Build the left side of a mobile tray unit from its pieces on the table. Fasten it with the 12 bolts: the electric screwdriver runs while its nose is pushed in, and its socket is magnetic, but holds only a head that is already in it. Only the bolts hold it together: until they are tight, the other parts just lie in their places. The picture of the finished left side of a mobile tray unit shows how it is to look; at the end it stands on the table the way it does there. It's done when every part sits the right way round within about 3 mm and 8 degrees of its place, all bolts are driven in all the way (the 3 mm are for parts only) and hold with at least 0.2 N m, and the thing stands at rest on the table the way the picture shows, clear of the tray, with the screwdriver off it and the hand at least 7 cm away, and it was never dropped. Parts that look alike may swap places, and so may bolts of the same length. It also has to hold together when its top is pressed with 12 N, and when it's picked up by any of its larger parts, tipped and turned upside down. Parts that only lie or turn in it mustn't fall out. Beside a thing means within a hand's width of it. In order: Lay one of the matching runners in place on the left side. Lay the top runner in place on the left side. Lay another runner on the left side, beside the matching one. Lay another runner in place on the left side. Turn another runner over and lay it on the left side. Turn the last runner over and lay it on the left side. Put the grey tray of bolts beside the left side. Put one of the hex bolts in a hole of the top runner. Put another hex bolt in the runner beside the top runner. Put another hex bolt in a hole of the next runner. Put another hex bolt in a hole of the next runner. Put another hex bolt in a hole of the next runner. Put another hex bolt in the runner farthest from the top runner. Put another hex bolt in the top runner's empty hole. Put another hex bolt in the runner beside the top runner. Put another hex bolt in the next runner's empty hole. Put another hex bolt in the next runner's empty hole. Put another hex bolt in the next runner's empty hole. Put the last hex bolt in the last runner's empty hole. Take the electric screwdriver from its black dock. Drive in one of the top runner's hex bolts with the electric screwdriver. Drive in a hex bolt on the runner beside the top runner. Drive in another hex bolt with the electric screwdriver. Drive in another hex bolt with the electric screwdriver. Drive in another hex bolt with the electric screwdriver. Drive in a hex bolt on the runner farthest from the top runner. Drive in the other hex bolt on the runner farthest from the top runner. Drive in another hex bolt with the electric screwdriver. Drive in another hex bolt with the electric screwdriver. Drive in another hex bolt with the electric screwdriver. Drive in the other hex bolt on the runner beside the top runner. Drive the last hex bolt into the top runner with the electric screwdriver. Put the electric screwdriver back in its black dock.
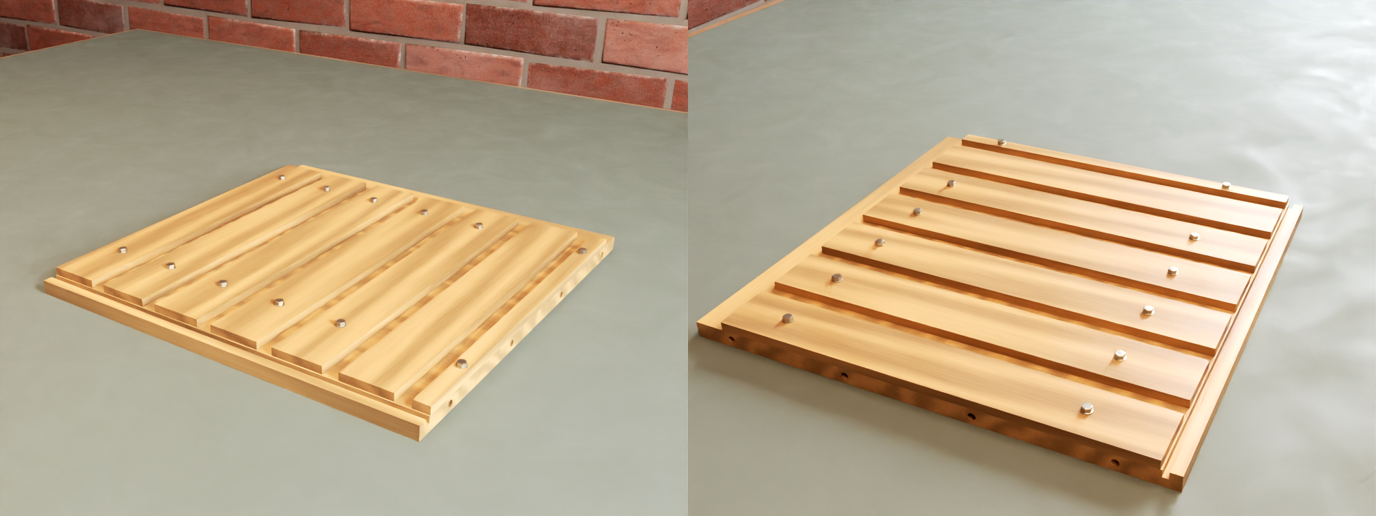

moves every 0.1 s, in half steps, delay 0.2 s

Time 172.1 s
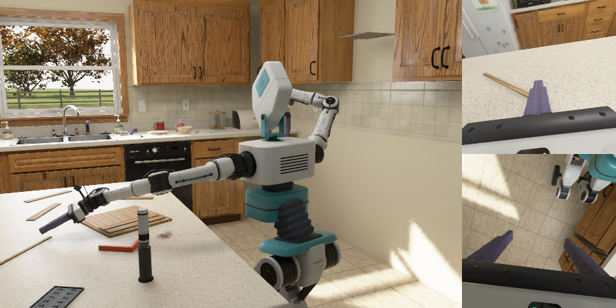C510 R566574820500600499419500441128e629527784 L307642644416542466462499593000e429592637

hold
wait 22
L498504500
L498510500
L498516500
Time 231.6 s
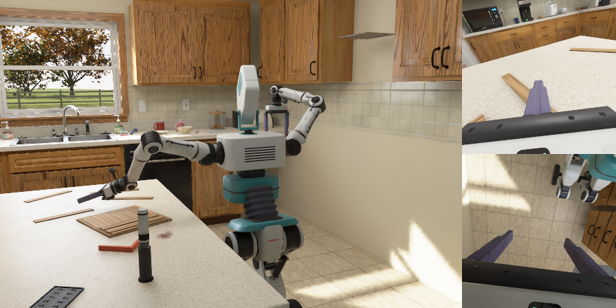C510 R570574883500600500407500463128e622528832 L310636736406531483483503599003e408563707

L486498463509452487537
L488500467516456478500
L489504473519462472500
L489506477522468467500
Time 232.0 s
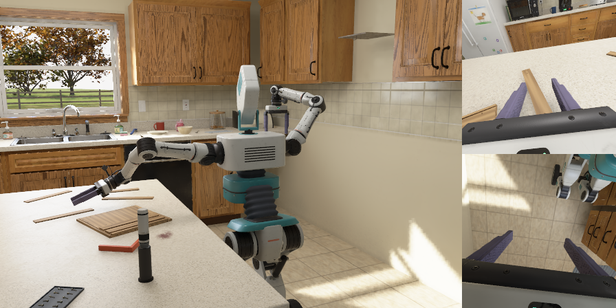C510 R570574883500600500407500463128e622528832 L306635728422541453449501586062e402569712

L489506479528476464500
L490506483532484462500
L491506489534490462500
L491504493534496464500
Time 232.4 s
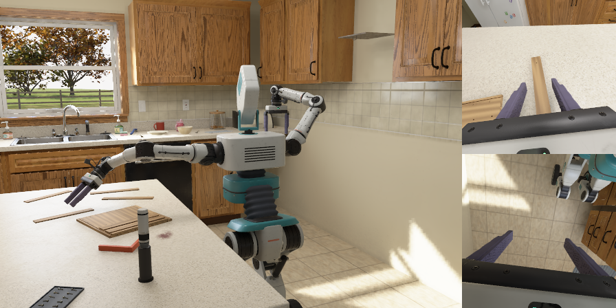C510 R570574883500600500407500463128e622528832 L304637724447569451433501574062e400573715

L493502495531500468500
L496502496524502479500
L498502496515500488500
L500500496505500495500
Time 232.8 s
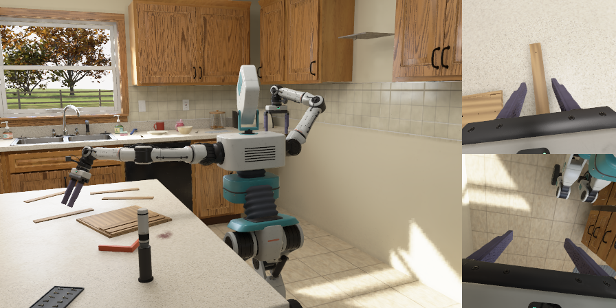C510 R570574883500600500407500463128e622528832 L302637723467589470432500574062e397578721

hold
hold
hold
hold
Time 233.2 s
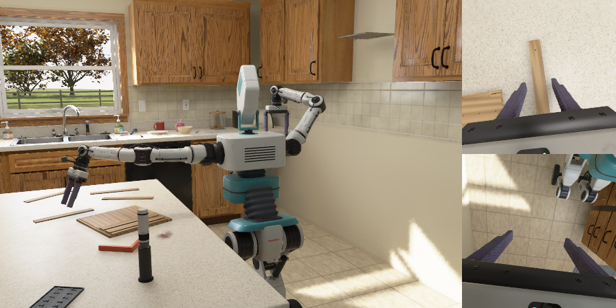C510 R570574883500600500407500463128e622528832 L302637722469591472432499574062e396579722

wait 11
L500504500
L500512500
L500522500
L500532500
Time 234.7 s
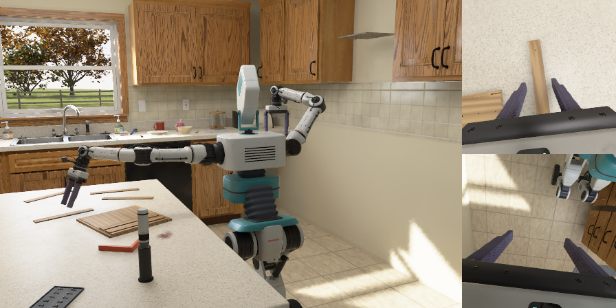C510 R570574883500600500407500463128e622528832 L302639722469591472432499574062e396579722

L498538500500502500500
L500534500
L500524500
L500516500
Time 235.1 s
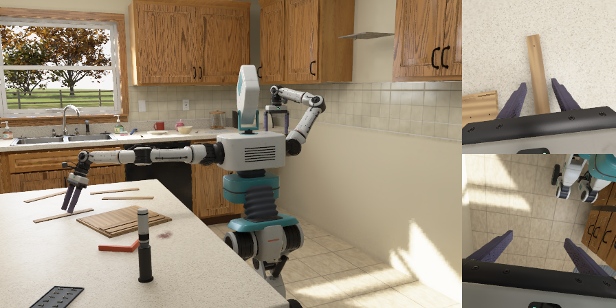C510 R570574883500600500407500463128e622528832 L302646722468591472433500574062e396579722

L500510500
hold
L500506502
L500506502500500498460
L500506502500500498460
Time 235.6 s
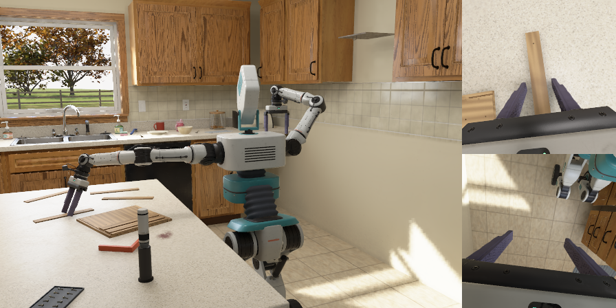C510 R570575883500600500407499464128e622528832 L302648722468590472433500574062e396580722

L500506500500500500460
hold
L500506500500500498460
L498506502500500498463
